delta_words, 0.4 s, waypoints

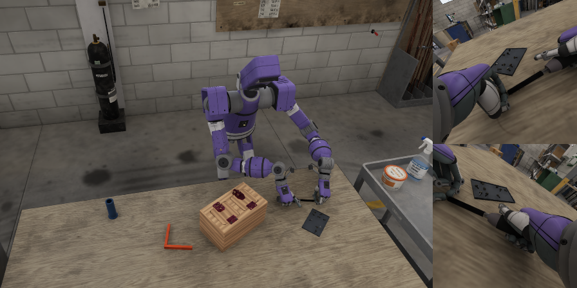R 427 1398 1151, 10 100 2, 26 -1 -96, 0, tips 65 96 78, 21 30 72, 6 27 61, -11 24 59. L 588 1390 1178, -26 96 -7, -18 2 98, 0, tips 18 -38 106, 19 -56 107, 6 -44 67, -10 -41 59. Base. Camera 1386, 2 64 77, 100 -3 0

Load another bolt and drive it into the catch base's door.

R right 6 up 1 away 1 tipleft 1t500499502i500499494m500503499r500503493 L down 2 tipaway 0t500496499i500505498m500500507r501501505 B500500500
